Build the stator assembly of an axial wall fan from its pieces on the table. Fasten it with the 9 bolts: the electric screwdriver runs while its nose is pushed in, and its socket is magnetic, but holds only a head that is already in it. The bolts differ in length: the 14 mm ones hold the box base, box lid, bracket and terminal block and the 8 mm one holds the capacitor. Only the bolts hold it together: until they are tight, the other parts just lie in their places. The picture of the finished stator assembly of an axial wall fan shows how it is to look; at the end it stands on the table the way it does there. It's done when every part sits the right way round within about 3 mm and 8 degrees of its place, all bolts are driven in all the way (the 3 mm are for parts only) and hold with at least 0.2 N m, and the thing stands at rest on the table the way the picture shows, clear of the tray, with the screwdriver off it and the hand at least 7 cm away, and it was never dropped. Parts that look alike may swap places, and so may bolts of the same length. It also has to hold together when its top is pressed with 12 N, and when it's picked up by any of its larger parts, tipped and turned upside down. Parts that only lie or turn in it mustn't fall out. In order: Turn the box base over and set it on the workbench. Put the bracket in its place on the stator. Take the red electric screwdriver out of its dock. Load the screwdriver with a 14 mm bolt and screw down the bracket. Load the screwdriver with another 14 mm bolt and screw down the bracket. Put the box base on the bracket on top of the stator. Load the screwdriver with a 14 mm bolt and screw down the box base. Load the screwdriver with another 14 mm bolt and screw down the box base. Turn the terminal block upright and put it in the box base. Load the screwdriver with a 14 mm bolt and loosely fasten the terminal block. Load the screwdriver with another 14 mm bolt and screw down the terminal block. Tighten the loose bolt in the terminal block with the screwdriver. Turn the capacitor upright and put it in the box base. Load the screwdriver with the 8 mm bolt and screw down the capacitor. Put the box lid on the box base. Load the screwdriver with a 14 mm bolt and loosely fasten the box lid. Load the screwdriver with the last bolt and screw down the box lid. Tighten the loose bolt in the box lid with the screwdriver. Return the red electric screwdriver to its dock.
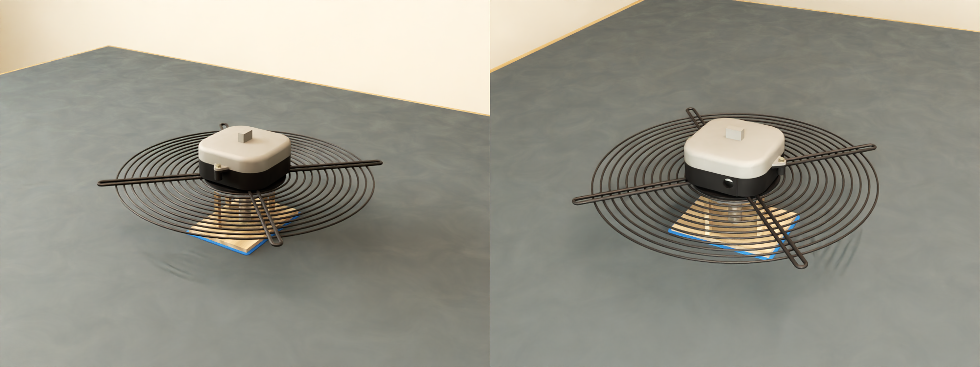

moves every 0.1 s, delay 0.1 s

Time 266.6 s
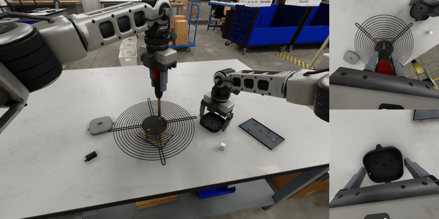C539 R554612362500600500563500422108e581534300 L496562355501600500570500428035e445518304 E500540

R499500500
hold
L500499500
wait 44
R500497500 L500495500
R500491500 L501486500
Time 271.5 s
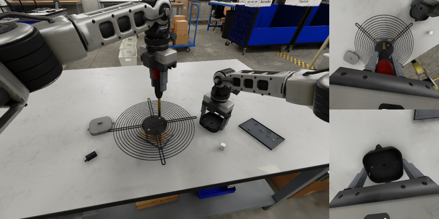C539 R553612362500600500563500422094e581534300 L496562355501600500570500428035e445518304 E500540

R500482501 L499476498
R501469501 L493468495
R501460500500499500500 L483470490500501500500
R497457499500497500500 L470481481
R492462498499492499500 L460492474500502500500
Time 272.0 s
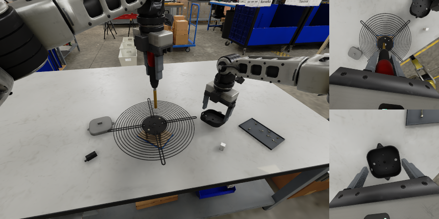C539 R554597363500600501564500423093e583527299 L491549352501600501569500427035e442512303 E500540

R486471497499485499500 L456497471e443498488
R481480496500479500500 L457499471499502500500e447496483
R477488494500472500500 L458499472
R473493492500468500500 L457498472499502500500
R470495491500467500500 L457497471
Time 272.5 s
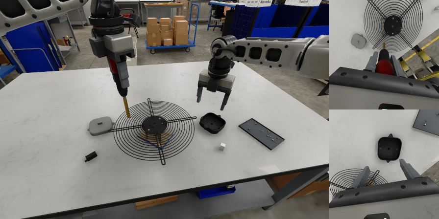C539 R544585360501600500588499452085e581520299 L468549337501600501567500425035e414511296 E500540

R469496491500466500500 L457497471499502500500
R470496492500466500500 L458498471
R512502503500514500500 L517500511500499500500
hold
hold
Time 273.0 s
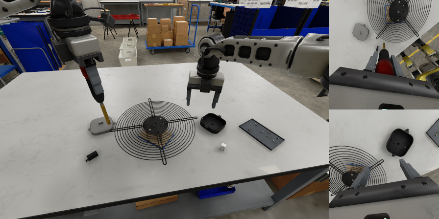C539 R539584359502600501596498472085e579520301 L460548331502600500565499424035e401513288 E500540

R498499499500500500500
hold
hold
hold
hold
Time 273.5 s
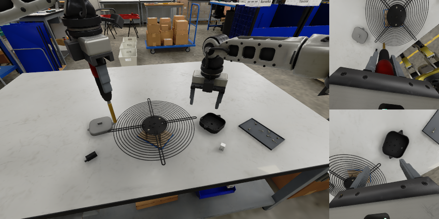C539 R539585359501600500596499471085e579520300 L460548331501600501566500425035e403513290 E500540

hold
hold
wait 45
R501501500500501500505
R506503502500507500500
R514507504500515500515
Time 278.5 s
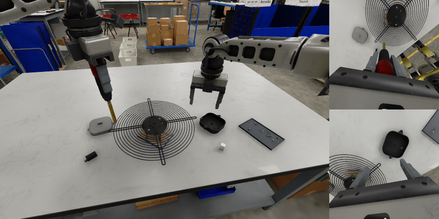C539 R539585359501600500595499470090e579520300 L460548332501600501566500425035e404513290 E500540

R525513506500527500500
R531518507500534500506
R525524505500528500500
R515526503500517500500
R506516501500507500500
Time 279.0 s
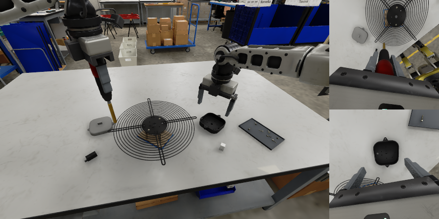C539 R551593362501600500573499431110e583524299 L460548332501600501566500425035e404513290 E500540

R502505500
hold
hold
hold
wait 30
R501504500500501500500
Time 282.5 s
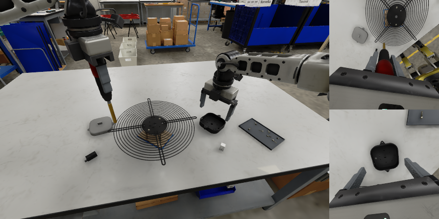C539 R552597362501600500568499427110e584526299 L460548332501600501566500425035e404513290 E500540

R502515499501503500500
R503526498501503500500
R503529498500503500500
R502525499
R500519499
